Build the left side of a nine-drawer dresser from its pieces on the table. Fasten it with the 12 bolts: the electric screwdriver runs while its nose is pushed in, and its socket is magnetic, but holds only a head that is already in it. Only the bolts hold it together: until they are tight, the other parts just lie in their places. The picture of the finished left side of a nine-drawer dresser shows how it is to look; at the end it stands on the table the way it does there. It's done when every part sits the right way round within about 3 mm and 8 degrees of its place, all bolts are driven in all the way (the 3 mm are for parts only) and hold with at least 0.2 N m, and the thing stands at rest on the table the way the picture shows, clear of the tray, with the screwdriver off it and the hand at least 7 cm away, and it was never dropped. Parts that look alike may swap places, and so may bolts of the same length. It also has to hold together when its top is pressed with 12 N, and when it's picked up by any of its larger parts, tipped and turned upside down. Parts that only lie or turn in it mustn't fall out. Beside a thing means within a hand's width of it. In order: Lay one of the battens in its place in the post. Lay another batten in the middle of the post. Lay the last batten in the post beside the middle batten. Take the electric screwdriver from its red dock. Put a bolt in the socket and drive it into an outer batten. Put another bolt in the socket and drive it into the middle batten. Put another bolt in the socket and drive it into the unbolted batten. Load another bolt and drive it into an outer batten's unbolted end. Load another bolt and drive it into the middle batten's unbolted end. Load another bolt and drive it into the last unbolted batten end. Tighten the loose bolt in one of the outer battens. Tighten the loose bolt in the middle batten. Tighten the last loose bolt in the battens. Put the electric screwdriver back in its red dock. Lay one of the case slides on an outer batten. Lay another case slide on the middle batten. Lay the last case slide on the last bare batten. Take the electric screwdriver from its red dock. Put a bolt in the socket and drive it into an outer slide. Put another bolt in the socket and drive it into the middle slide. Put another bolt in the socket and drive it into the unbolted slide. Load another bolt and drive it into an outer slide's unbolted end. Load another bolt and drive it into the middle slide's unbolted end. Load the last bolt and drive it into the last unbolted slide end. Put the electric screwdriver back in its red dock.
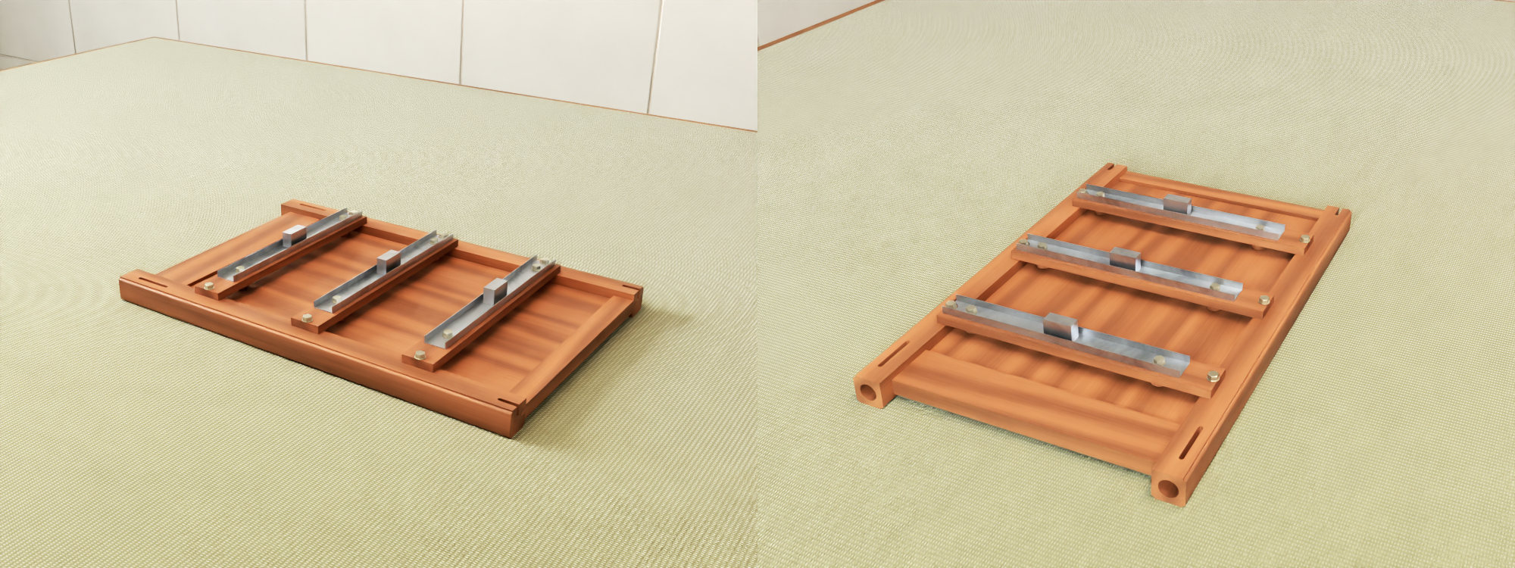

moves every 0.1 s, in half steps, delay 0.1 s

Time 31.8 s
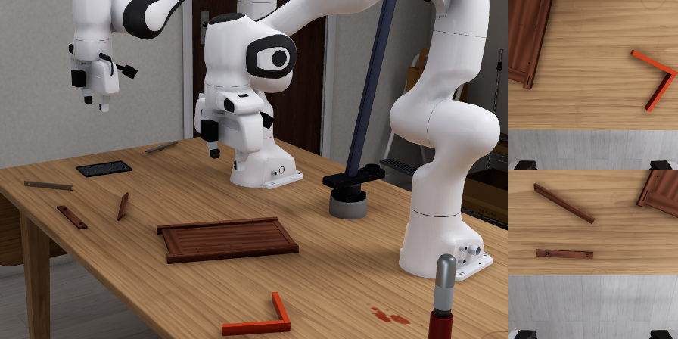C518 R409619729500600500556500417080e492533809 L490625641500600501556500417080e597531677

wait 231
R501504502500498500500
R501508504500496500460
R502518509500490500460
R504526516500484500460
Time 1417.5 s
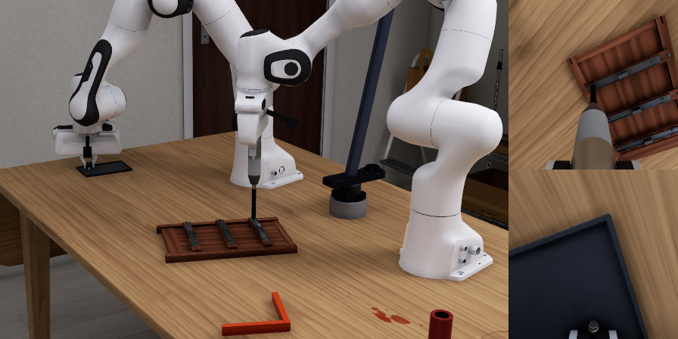C518 R379695844500600499401500484002e447557813 L505645726502600500480500402032e608538708

hold
hold
hold
hold
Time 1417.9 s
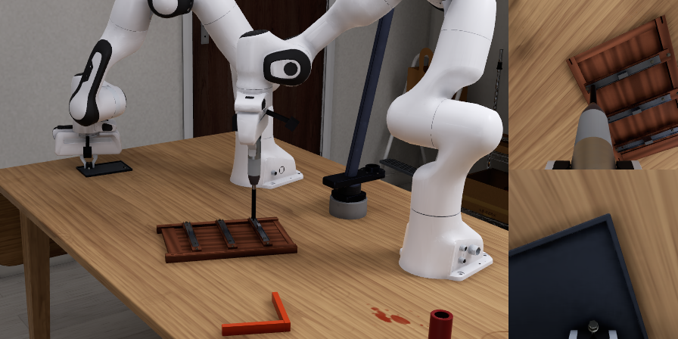C518 R379695844500600499401500483002e447557813 L505645726502600500480500402032e608538708

hold
hold
hold
hold
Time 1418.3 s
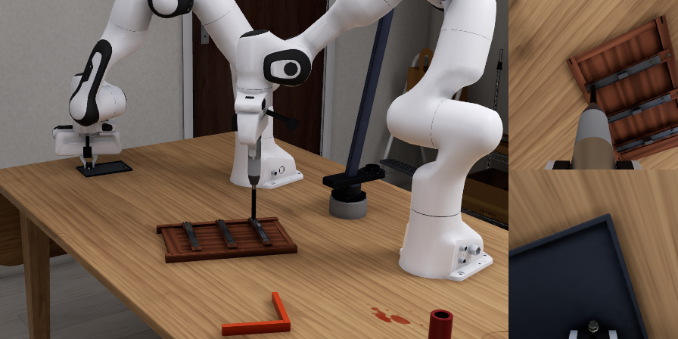C518 R379695844500600499401500483002e447557813 L505645726502600500480500402032e608538708

hold
hold
hold
hold
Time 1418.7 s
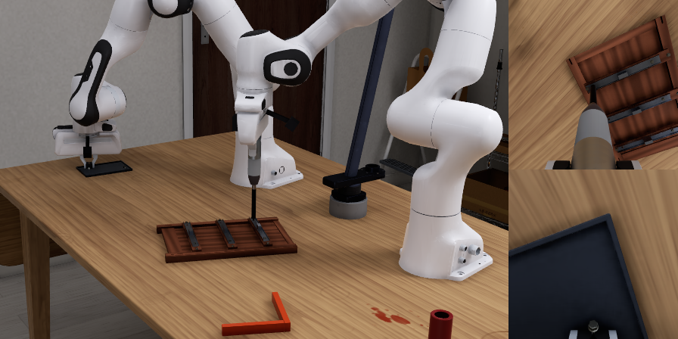C518 R379695844500600499401500483002e447557813 L505645726502600500480500402032e608538708

L500500500
L500498500
L500496500
hold
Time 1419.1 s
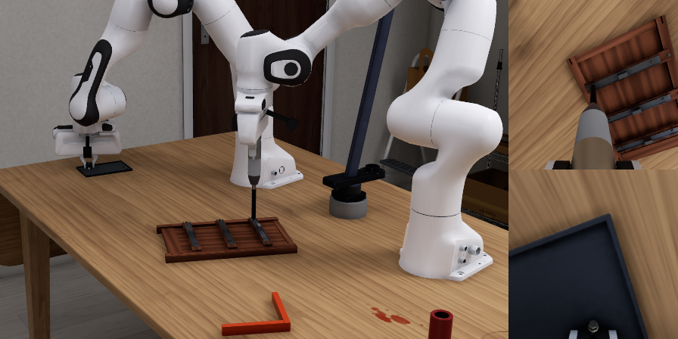C518 R379695844500600499401500483002e447557813 L505645726502600500480500402032e608538708

hold
L498498501
hold
hold
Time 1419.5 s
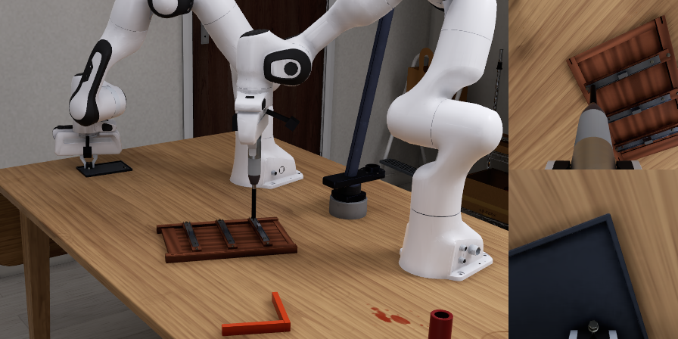C518 R379695844500600499401500484002e447557813 L505645726502600500480500402032e608538708

hold
L500500500
hold
L500502500
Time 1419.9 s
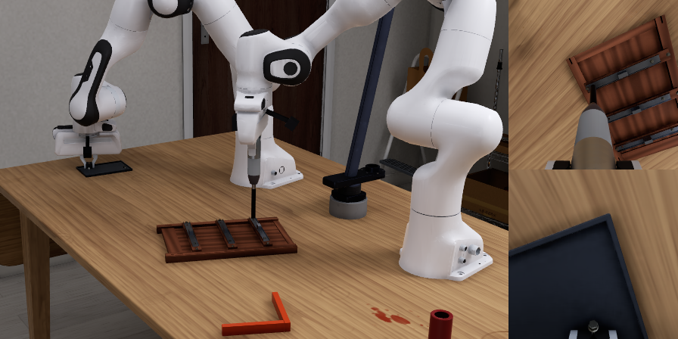C518 R379695844500600499401500484002e447557813 L505645726502600500480500402032e607538708

hold
hold
hold
hold
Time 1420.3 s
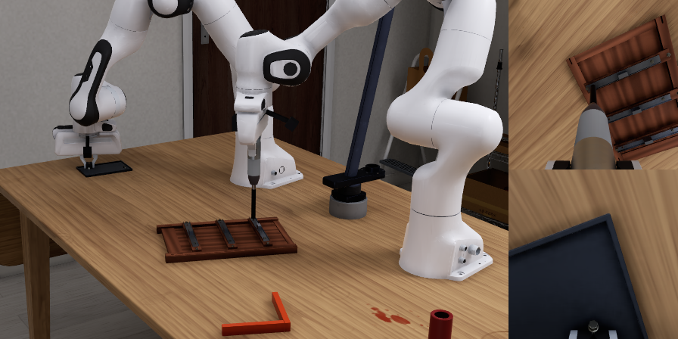C518 R379695844500600499401500484002e447557813 L505645726502600500480500402032e607538708

hold
hold
hold
hold
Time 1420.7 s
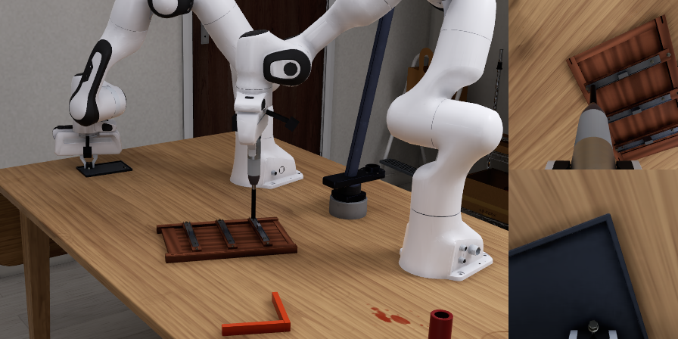C518 R379695844500600499401500484002e447557813 L505645726502600500480500402032e607538708

hold
hold
hold
hold
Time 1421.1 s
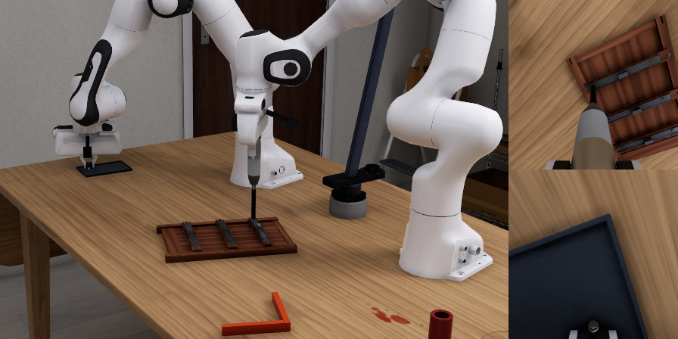C518 R379695844500600499401500483002e447557813 L505645726502600500480500402032e607538708

L498498499499500502500
L498496499
hold
L498496499498498501500
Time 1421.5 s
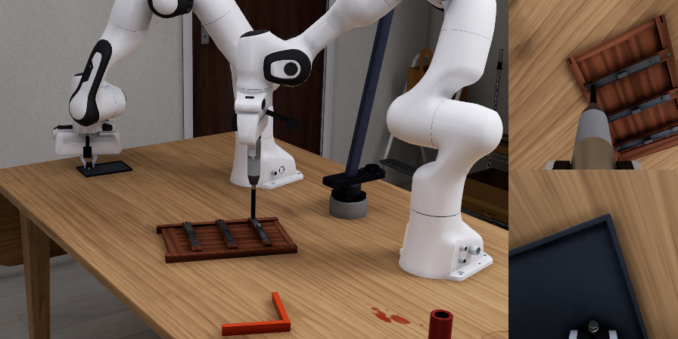C518 R379695844500600499401500484002e447557813 L505645726502600500480500402032e608538708

hold
hold
hold
hold
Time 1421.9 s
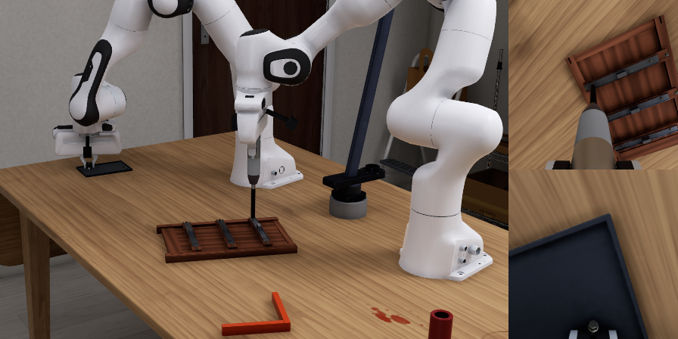C518 R379695844500600499401500484002e447557813 L505645726502600499481499402032e608538708

L500500500
hold
L501502498
hold
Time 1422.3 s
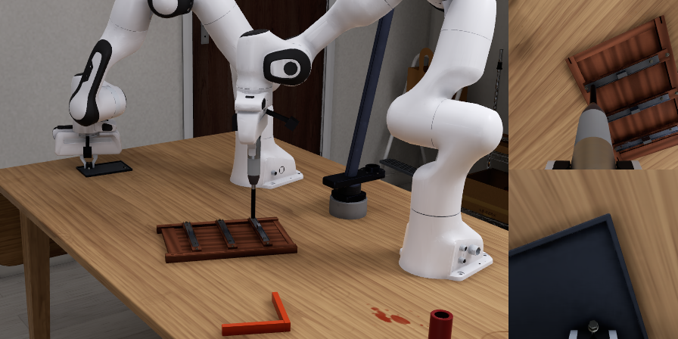C518 R379695844500600499401500483002e447557813 L505645726501600499481499402032e608538708

L498502499
hold
hold
hold
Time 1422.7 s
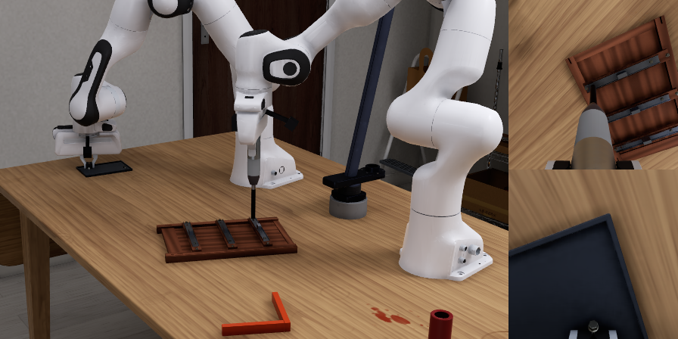C518 R379695844500600499401500483002e447557813 L505645726502600499481500402032e607538708

hold
hold
hold
hold
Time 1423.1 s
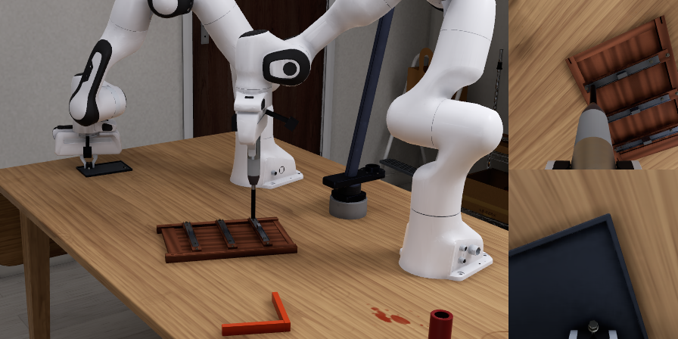C518 R379695844500600499401500484002e447557813 L505645726502600499481500402032e607538708

hold
hold
hold
L500498500
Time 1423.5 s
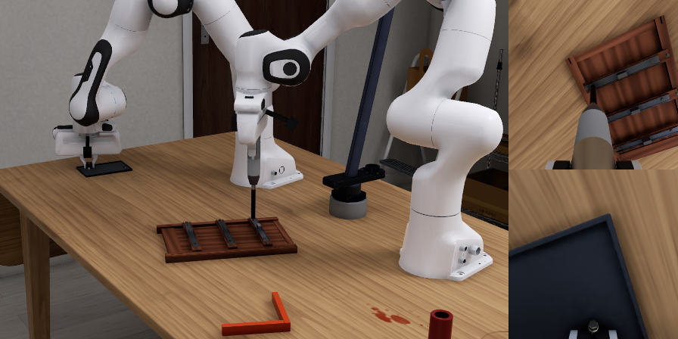C518 R379695844500600499401500483002e447557813 L505645726502600499481500402032e607538708

L500496500
hold
hold
L500498500
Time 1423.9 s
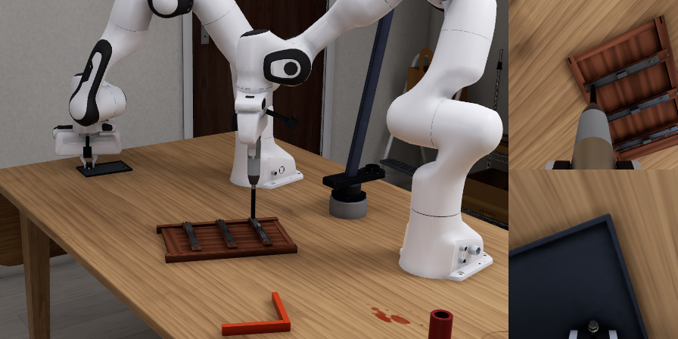C518 R379695844500600499401500484002e447557813 L505645726501600499481499402032e608538708

hold
L502498501
hold
hold
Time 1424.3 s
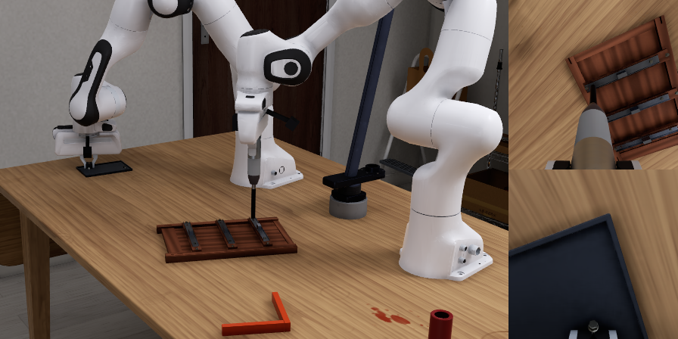C518 R379695844500600499401500483002e447557813 L505645726501600499481499402032e608538708

L498500499
L498502499
hold
hold
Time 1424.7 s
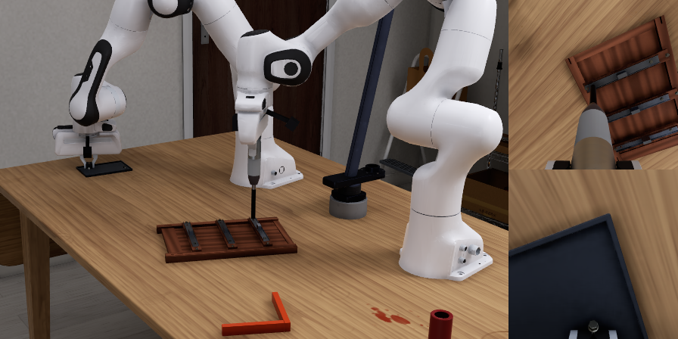C518 R379695844500600499401500483002e447557813 L505645726501600499481499402032e608538708

hold
hold
hold
hold
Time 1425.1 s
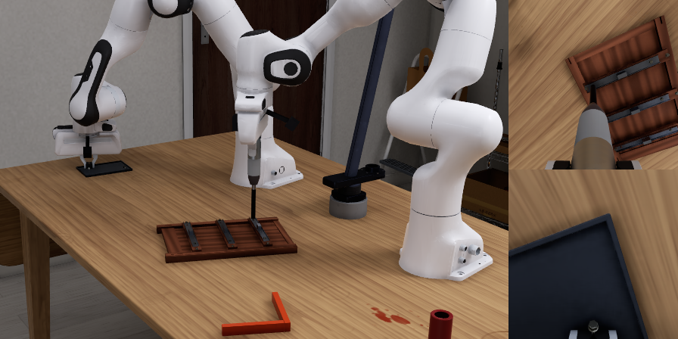C518 R379695844500600499401500484002e447557813 L505645726501600499481499402032e608538708

hold
hold
hold
hold
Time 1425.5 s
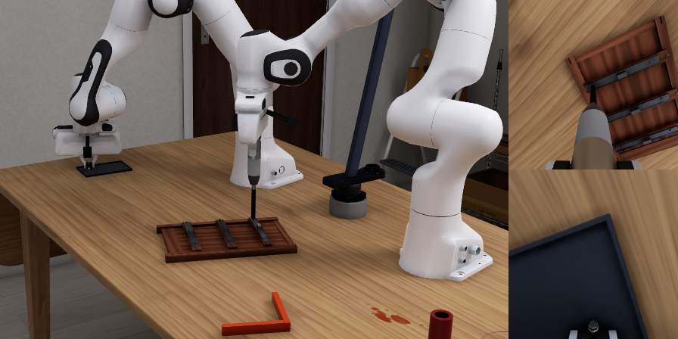C518 R379695844500600499401500484002e447557813 L505645726501600499481499402032e608538708

hold
hold
hold
L501498498
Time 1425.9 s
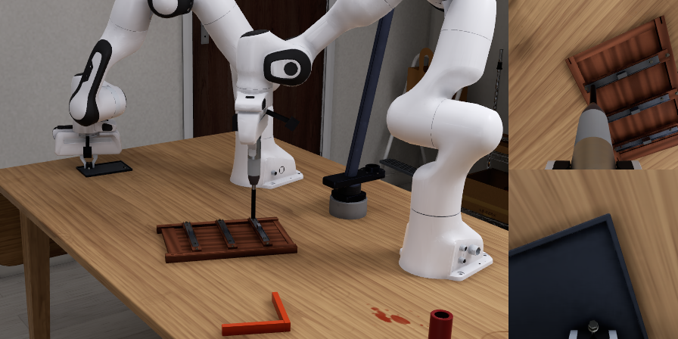C518 R379695844500600499401500484002e447557813 L505645726501600499481499402032e608538708

L501496498
L500496500
hold
L501498502
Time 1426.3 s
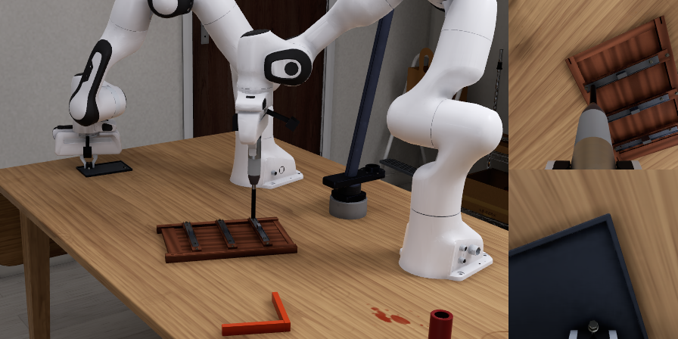C518 R379695844500600499401500483002e447557813 L505645726501600499481499402032e608538708

hold
hold
L499500502
hold
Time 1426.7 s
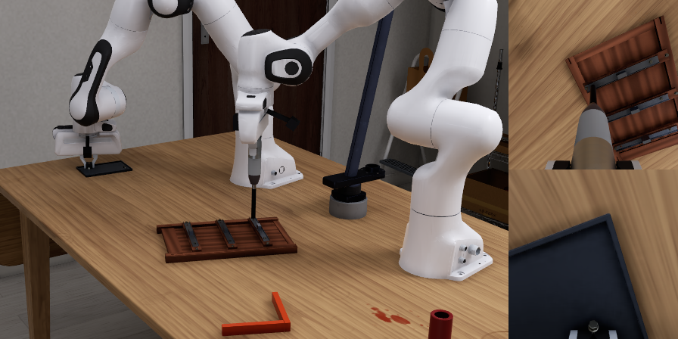C518 R379695844500600499401500484002e447557813 L506645726501600499481499402032e608538708

L498500501
L498500499
L500500500
hold
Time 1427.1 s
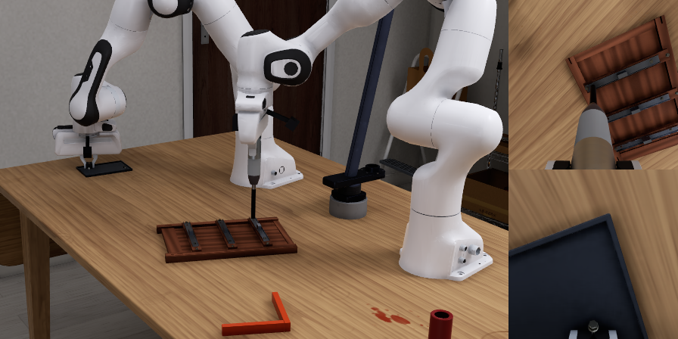C518 R379695844500600499401500483002e447557813 L505645726501600499481499402032e608538708

hold
hold
hold
hold
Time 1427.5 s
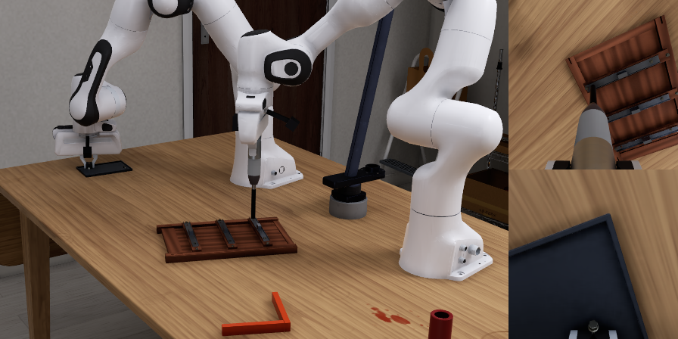C518 R379695844500600499401500484002e447557813 L505645727501600499481499402032e608538708

hold
hold
hold
hold
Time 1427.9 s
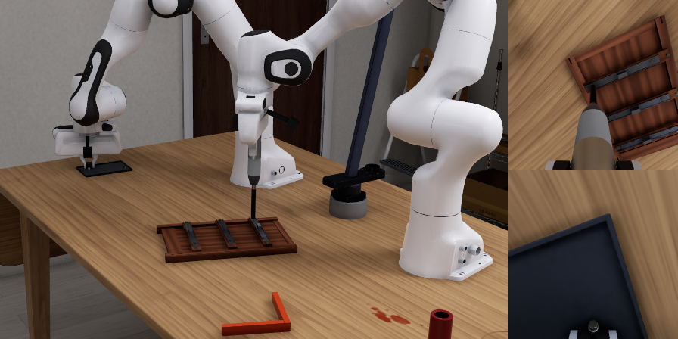C518 R379695844500600499401500483002e447557813 L505645727501600499481499402032e608538708

hold
hold
hold
L500498500
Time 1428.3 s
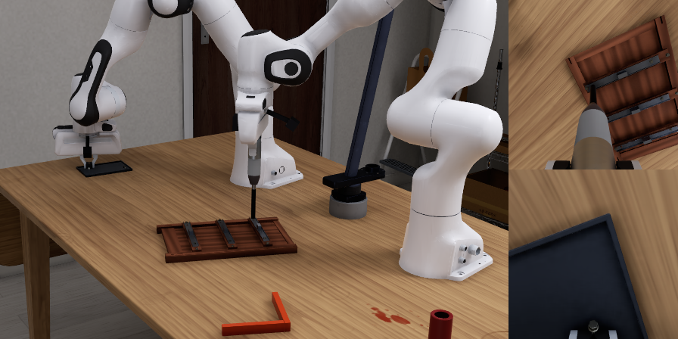C518 R379695844500600499401500484002e447557813 L505645727501600499481499402032e608538708

L500496500
hold
hold
L502498501
